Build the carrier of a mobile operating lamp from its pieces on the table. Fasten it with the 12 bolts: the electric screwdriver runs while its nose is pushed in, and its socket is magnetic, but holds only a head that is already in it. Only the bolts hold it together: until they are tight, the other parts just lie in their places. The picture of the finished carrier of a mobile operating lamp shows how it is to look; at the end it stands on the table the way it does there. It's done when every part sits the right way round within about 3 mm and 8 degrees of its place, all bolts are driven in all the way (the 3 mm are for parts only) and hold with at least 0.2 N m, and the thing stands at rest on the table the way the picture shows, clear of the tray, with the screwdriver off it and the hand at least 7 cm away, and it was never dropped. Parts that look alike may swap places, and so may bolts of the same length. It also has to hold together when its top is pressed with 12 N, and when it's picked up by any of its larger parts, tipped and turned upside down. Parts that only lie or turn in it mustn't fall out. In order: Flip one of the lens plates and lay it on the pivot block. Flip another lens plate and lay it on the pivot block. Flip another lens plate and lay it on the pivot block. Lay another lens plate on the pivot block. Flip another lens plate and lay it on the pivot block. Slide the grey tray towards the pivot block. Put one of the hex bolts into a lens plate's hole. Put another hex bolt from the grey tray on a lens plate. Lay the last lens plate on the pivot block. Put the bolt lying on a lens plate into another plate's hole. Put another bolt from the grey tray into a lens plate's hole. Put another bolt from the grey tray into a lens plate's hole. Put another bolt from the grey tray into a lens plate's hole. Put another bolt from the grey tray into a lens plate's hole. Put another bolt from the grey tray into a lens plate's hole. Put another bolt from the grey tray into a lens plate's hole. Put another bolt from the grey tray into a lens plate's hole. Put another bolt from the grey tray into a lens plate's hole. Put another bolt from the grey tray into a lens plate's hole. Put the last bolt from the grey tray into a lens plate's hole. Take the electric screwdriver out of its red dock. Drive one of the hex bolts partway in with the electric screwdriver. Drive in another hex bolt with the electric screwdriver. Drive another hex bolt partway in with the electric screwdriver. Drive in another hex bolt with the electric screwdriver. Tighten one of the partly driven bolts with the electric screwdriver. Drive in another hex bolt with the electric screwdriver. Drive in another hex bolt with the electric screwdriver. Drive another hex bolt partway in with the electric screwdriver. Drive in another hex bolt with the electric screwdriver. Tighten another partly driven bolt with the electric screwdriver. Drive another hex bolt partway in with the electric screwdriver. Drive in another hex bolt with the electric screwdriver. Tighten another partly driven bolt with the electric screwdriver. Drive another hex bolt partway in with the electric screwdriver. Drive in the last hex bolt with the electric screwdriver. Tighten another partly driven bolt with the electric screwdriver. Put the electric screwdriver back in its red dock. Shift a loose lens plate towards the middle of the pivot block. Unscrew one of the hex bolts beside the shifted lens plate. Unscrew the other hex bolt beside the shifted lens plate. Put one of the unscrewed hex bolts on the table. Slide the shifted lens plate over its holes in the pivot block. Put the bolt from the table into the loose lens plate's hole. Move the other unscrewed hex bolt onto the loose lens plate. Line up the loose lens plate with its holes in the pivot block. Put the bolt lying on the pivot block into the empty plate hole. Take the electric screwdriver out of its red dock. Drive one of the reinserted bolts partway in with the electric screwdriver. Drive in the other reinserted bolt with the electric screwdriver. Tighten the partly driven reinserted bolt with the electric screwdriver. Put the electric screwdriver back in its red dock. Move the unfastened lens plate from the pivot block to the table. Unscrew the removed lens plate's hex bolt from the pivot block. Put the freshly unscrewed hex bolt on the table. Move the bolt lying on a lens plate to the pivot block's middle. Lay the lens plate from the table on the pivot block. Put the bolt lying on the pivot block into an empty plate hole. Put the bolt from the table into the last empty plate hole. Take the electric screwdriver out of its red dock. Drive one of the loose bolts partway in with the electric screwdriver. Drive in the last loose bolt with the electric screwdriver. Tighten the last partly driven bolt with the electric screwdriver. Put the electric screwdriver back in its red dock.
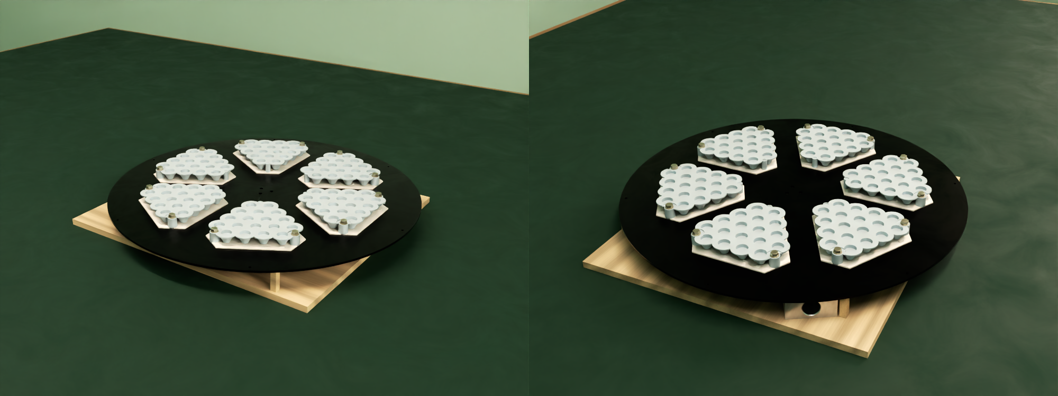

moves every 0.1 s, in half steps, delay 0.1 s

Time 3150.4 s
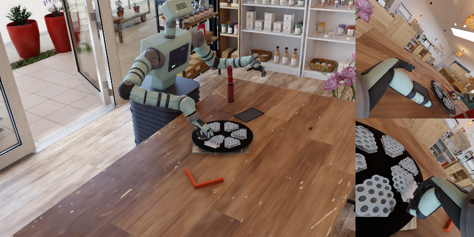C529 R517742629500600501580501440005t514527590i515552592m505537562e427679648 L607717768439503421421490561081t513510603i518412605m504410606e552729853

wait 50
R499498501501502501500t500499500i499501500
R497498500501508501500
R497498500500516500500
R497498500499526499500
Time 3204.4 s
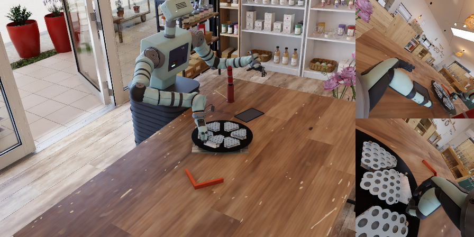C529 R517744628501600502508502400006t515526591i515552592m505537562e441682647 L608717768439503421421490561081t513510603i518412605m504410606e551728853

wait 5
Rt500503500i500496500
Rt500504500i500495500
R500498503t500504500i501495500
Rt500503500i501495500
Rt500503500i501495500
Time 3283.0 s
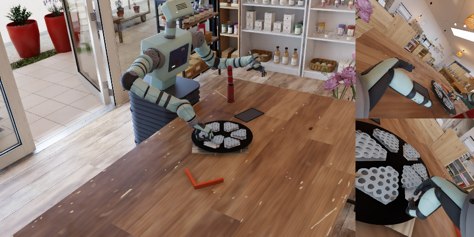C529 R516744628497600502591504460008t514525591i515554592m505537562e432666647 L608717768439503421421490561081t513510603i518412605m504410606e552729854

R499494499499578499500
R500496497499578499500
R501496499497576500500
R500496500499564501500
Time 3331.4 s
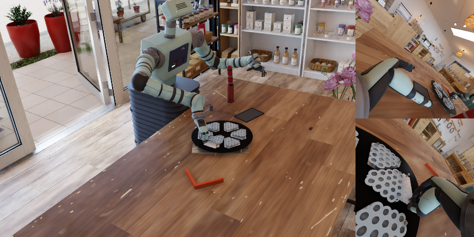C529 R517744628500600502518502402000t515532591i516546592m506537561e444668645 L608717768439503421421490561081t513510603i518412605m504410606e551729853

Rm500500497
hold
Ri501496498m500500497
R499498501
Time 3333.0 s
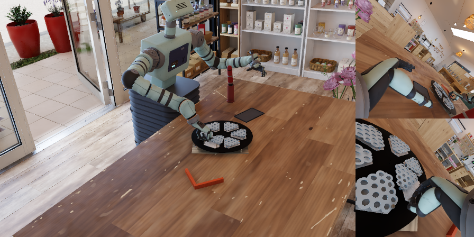C529 R516744628498600501590503457000t515533591i515547592m506537555e434663647 L607717768439503421421490561081t513510603i518412605m504410606e552729853

R499498499500448500500
R500498500500450500500
R501500501500448500500
R500498500500446500500
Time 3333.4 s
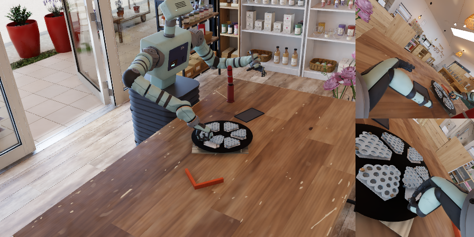C529 R516744627497600500600503495000t515532591i516546592m506537555e435664646 L607717768439503421421490561081t513510603i518412605m504410606e551728853

R499498501501448499500
R499498504501448499500
R499496504500446500500
R499496504500446500500
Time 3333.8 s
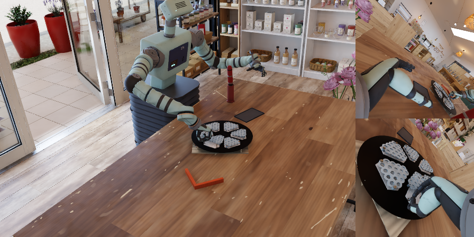C529 R515744627498600499594502535000t515533591i516546592m506537555e437671646 L607717768439503421421490561081t513510603i518412605m504410606e551728853

R500498503500448500500e537522495
R500498503500448500500
R499498501500456500500
R499498501499468501500e528522500
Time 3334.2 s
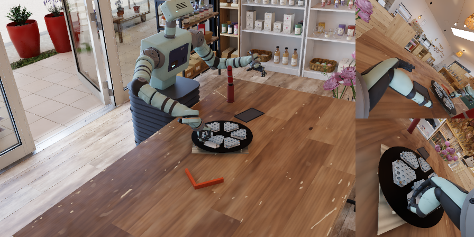C529 R515744627499600499574502567000t515532591i516546592m506537555e444675645 L608717768439503421421490561081t513510603i518412605m504410606e551728853

R497498503499480501500
hold
R499498501
hold
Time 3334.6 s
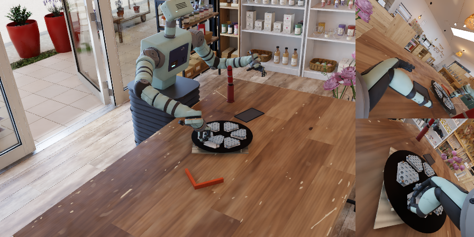C529 R515744627498600498568502573000t515533591i516546592m506537555e446677645 L607717768439503421421490561081t513510603i518412605m504410606e551728853

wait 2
Rt500502499i500499499
Rt500499500i500501500
hold
Rt500498500i500502500
Rt500497500i500503500
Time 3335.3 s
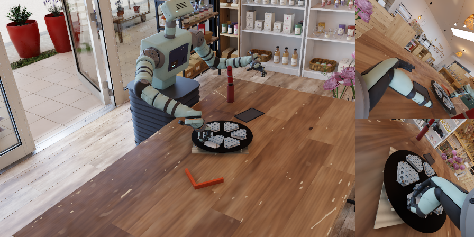C529 R515744627498600498568503573000t515532591i516547592m506537555e446677645 L607717768439503421421490561081t513510603i518412605m504410606e551728853

Rt500495500i499505500m500500502
Rt500494500i499506500m500500504
Rm500500505
Rm500500505
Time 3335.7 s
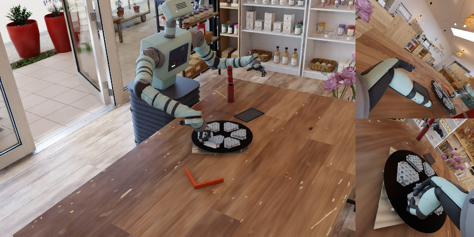C529 R515744627498600498568503573005t515527591i515552591m506537557e446677645 L607717768439503421421490561081t513510603i518412605m504410606e551728853

hold
Rm499500503
hold
hold
hold
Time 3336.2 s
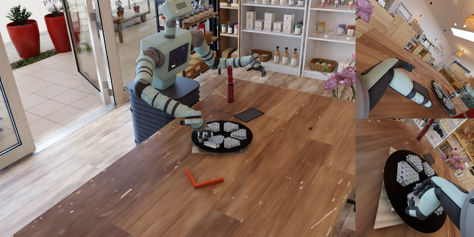C529 R515744627498600498568503573008t515525591i515554592m505537562e446677645 L607717768439503421421490561081t513510603i518412605m504410606e551728853

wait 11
R499496501500504500500
R499496501500518500500
R499498501500538500500
R499498501500558500500
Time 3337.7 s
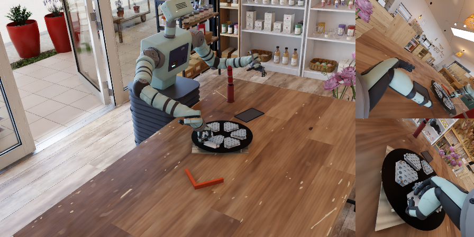C529 R515744627497600499578503562008t515525591i515554592m505537562e443676645 L608717768439503421421490561081t513510603i518412605m504410606e551728853

R499496501500574500500
R499496501499580499500
R496498501499580499500
R497496500499576499500
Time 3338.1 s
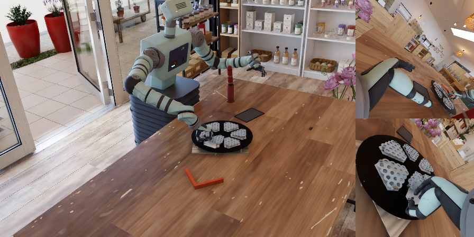C529 R515744627497600500600503508008t515525591i515554592m505537562e434669646 L607717768439503421421490561081t513510603i518412605m504410606e551728853

R499496501500572500500
R499496504501570499500
R500496503499568499500
R500496500499572499500
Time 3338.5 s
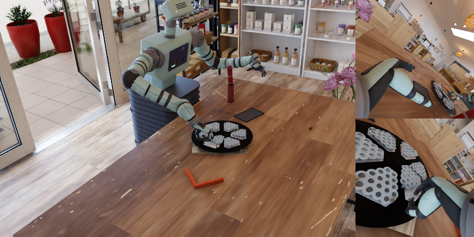C529 R516744628497600502590503456008t515525591i515554592m505537562e433664647 L608717768439503421421490561081t513510603i518412605m504410606e551728853

R500494500499578499500e518510496
R499496501499582499500
R499496501499582501500
R499496501499572501500
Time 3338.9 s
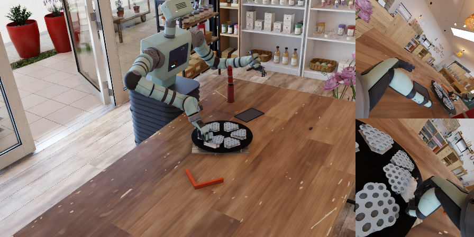C529 R517744628500600503548503412008t515525591i515554592m505537562e438666646 L607717768439503421421490561081t513510603i518412605m504410606e551729853

R499496501499556501500
R499496501499536501500
hold
hold
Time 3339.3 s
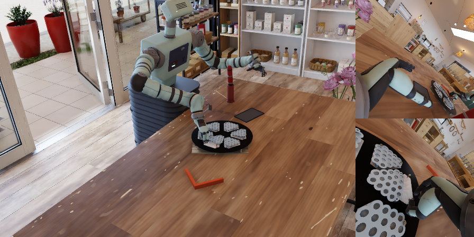C529 R518744628501600502521502402008t515525591i515554592m505537562e443668645 L608717768439503421421490561081t513510603i518412605m504410606e551728853

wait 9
Rt500502499i500498500
R497498500t500505499i501495500
R497498500500502500500
Rt500503500i501495500
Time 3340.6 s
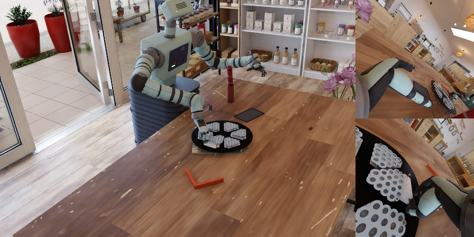C529 R517744628500600502521502402003t515528590i515551592m505537562e443668645 L608717768439503421421490561081t513510603i518412605m504410606e551729853

Ri500495500
Ri500495500
Rt500502500i500495500
Rt500503500i501495499
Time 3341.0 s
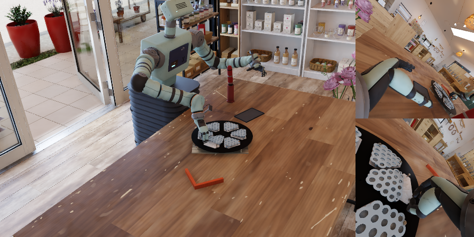C529 R517744628500600502521502402000t515530590i515546592m505537562e443668645 L608717768439503421421490561081t513510603i518412605m504410606e551728853

Rt500504500i500500499
Rt500504500
Rt500500499i500498499
Rt500501498i501495498m500500499
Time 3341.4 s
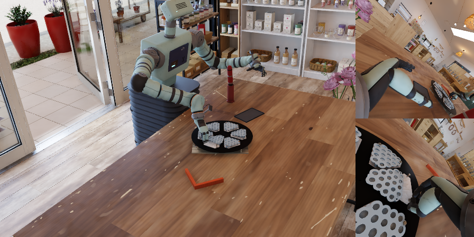C529 R517744628500600502521502402000t515532591i515547592m505537562e443668645 L607717768439503421421490561081t513510603i518412605m504410606e551729853

Rt500502498i501494498m500500497
hold
Rm500500497
Rm500500497
